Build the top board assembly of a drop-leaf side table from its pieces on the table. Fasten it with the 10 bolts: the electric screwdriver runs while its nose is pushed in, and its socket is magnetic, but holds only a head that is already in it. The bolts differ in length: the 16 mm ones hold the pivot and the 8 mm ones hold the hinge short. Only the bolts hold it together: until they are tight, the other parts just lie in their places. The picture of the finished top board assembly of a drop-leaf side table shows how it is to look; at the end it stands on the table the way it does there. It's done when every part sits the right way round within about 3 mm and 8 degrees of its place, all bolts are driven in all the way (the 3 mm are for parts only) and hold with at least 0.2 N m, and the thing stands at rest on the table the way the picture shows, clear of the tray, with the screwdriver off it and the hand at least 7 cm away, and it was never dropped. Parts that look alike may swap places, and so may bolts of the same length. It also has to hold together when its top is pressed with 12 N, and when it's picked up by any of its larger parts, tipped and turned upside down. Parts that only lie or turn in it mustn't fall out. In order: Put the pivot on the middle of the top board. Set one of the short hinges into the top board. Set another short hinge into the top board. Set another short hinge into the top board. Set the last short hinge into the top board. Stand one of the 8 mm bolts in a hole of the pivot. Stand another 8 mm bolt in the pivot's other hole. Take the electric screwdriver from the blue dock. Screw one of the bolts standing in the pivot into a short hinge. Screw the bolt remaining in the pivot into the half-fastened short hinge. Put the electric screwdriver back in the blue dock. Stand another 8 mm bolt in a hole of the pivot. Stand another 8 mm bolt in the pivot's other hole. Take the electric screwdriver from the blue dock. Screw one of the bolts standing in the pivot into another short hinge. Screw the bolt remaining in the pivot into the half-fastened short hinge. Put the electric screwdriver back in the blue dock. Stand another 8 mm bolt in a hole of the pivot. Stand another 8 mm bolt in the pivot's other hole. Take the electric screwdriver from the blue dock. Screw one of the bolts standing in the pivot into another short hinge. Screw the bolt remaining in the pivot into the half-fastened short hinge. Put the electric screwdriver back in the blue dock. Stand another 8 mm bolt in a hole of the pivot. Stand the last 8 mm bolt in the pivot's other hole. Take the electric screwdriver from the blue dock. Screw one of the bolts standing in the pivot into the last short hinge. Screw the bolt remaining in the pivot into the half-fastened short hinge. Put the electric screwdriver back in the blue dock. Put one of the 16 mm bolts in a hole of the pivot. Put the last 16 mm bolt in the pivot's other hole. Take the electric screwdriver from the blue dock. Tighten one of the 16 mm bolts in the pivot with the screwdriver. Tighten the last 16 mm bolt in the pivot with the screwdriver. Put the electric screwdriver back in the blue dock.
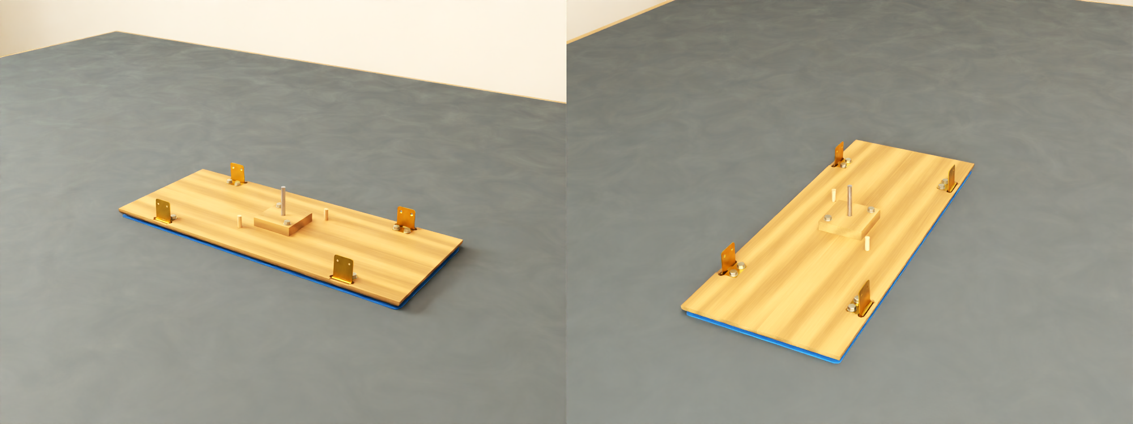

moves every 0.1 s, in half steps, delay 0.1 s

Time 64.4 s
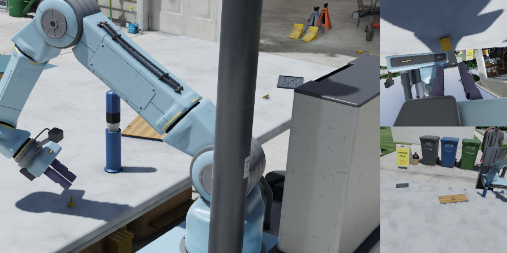C522 R439656545575566492511500599026e446558530

R499508499507500554500
R499508499507500551500
R497506497507500551500
R497506500508500553500
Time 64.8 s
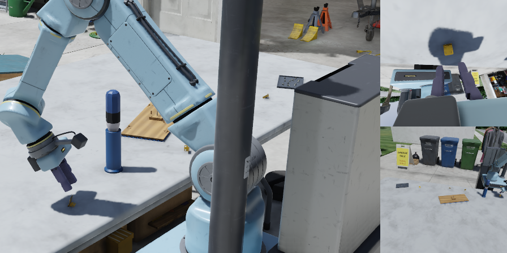C522 R438658545544590495511500599026e459545530

R499506499507500551500
R499508499506500553500
R499510501507500551500
R499512501507500543500
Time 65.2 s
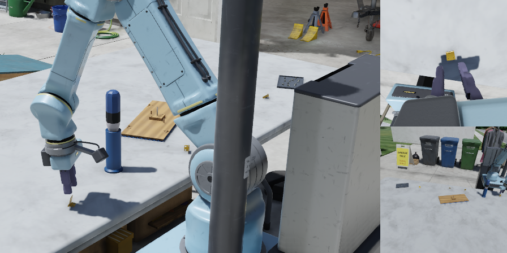C522 R438660544506600499511500599026e470536531

R500516500505500528500
R501514499502500514500
R501506499500500506500
hold
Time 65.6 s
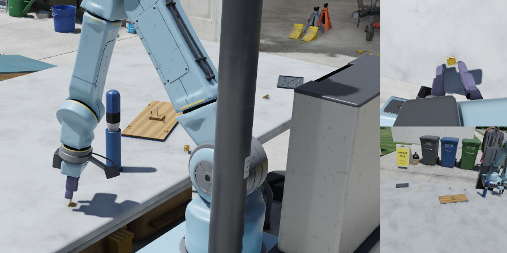C522 R438663544483599503512499599026e474536534

R499500501
hold
hold
hold
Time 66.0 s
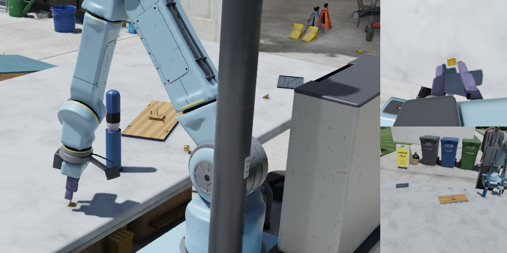C522 R438663544483598502512500599026e474536534

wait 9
R500502500
R500510506500498500500
R500520511500496500500
R500524508500496500500
R500520503
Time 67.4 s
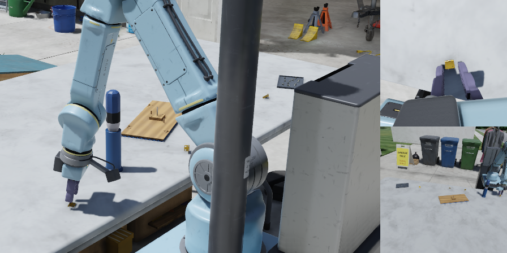C522 R438666546483598502509500600026e472539537

R500512500
hold
R500500500
hold
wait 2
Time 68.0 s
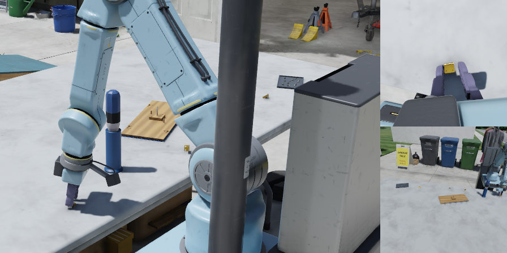C522 R438668546483598502509500600026e470540537

hold
R500500500500500500486
R500500503
hold
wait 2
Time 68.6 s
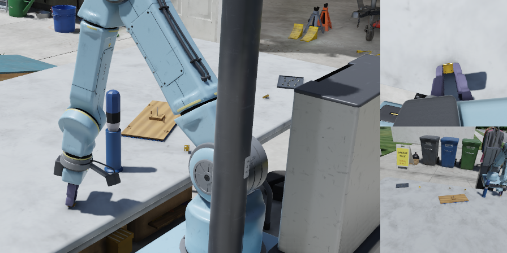C522 R438668546483598502509500600017e470540538

R500500500500500500493
R500500500500500500504
hold
hold
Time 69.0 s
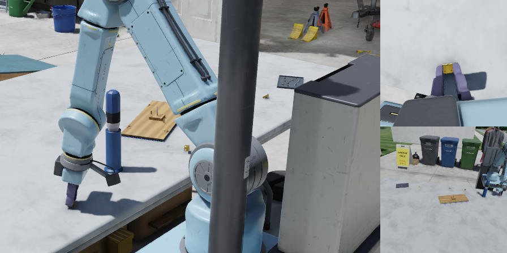C522 R438668546483598502509500600017e470540538

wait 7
R500496500
R499474501
R498450507
R491436528499500499500
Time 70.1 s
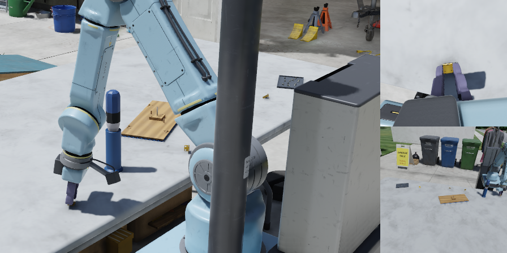C522 R438664547483598502509500600017e475536536

R480436552499502496500
R467456573
R458478581500502497500
R455492589499504496500
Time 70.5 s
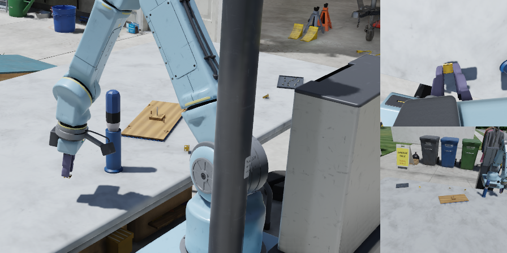C522 R434653556485599502510500599017e482534539

R454496591500504494500
R456500596500504494500
R460500598500504494500
R472498601500504494500
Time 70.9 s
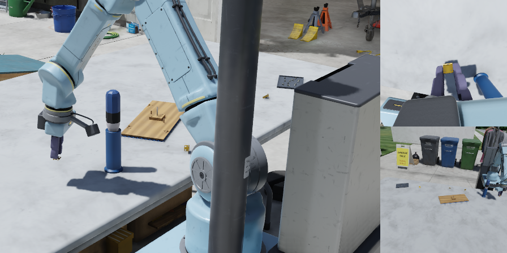C522 R422652579489599502514500599017e477544551

R482496603500504494500
R491498602499504496500
R500502602500504494500
R511504599500504494500
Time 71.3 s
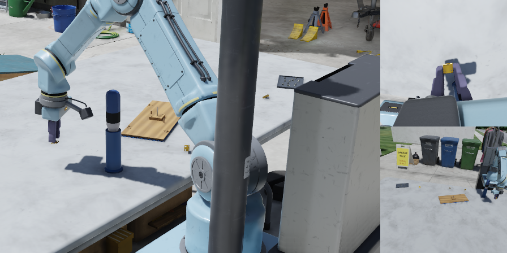C522 R419651601494600501516500599017e474554561

R520502602500504494500
R530502601499504493500
R537502597499504493500
R547500588499504496500
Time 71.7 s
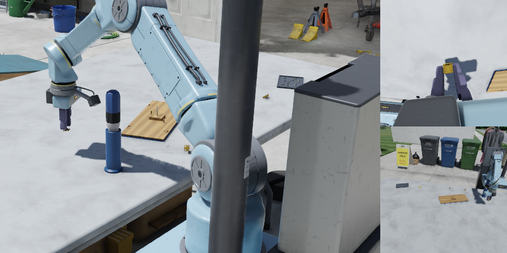C522 R423652621498600501519500598017e474563569

R560500584499504496500
R570500574500504494500
R574500567500504494500
R575498564499504496500
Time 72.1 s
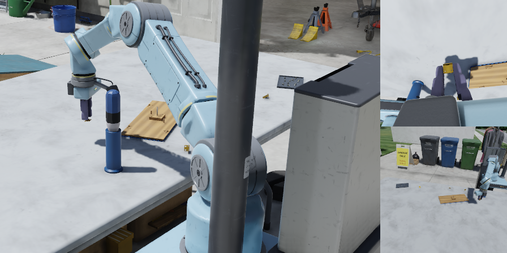C522 R437652641503600500522500597017e480574579

R573500563499502496500
R569500556499502496500
R562502551500502497500
R551504545500502497500
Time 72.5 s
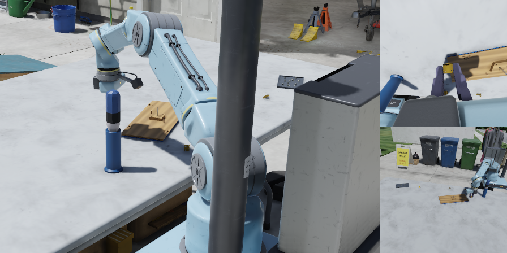C522 R451651653506600499524500597017e485580584

R541506541
R522514529
R508522517
hold
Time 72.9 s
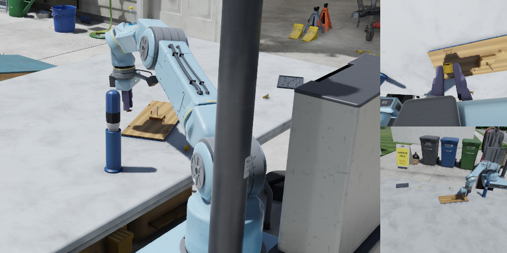C522 R459653661507600498525500597017e487589588

R500504503
hold
hold
hold
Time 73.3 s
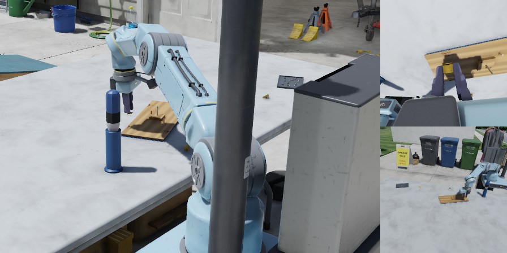C522 R459655662507600499525500597017e487591589

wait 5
R500504500
R500516500500500497500
R499530499
R499534499500500497500
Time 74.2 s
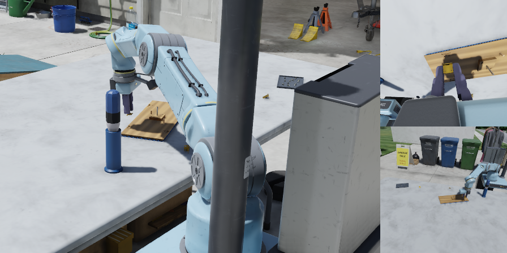C522 R459657662508600499525499597017e487593589

R500530500500500497500
R499524501
R499518501
R500508500
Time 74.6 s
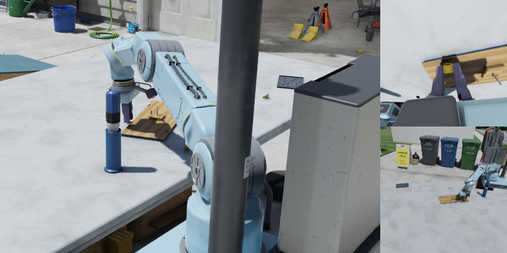C522 R459664662510600498525499597017e486596590

hold
hold
hold
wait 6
R500504500
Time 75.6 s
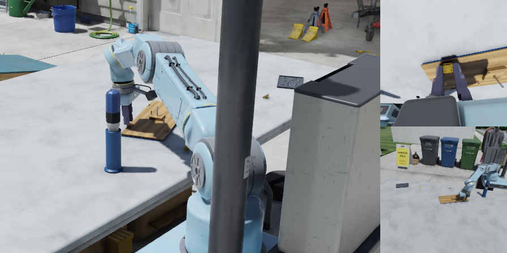C522 R459664662510600499525499597017e486596590

R501506499
R501508499
R501506499
R501508499
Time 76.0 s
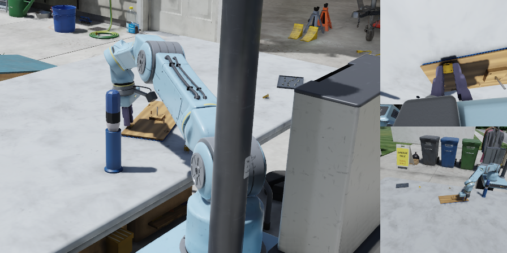C522 R459665662510600499525499597017e486596590

R501508499
R500508497
R500500500
hold
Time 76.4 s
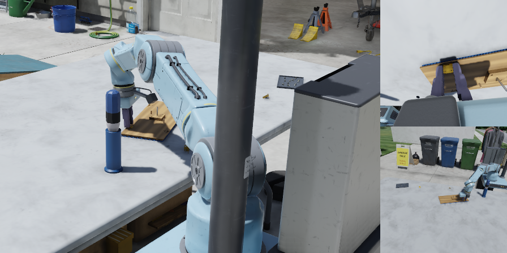C522 R460666662509600499525499597017e486596590

hold
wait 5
R500500497
R499502496
R499504493
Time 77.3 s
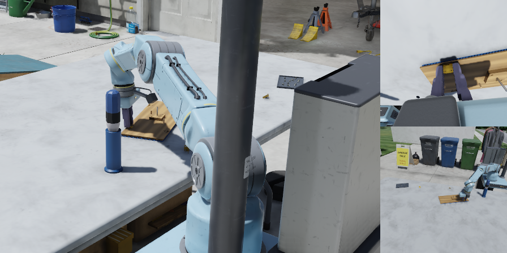C522 R460666662510600499525499597017e486596590

R500506494
R500508494
hold
R501506499
